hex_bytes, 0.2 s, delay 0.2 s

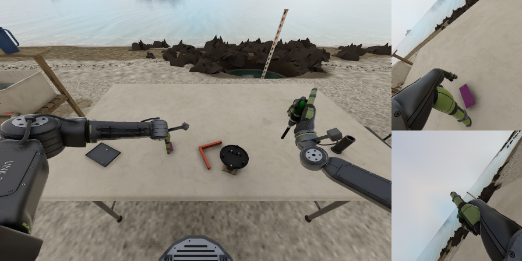R 343 290 448, -54 -20 81, 84 -22 51, 0, tips 68 94 80, 22 47 83, 6 36 71, -12 35 71, -28 43 74. L -149 543 452, 0 100 0, 29 0 -96, 96, tips 15 12 123, 24 -104 125, 6 -106 125, -10 -40 66, -21 -39 59. Base. Head 0 45. Camera 591, 0 71 71, 100 0 0

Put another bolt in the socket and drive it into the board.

800800800800800800FFF80080080080080080080080080080080080080080080080E8117B58178066D03E28008008008008008007FF83D801800800800800800800800800800800800
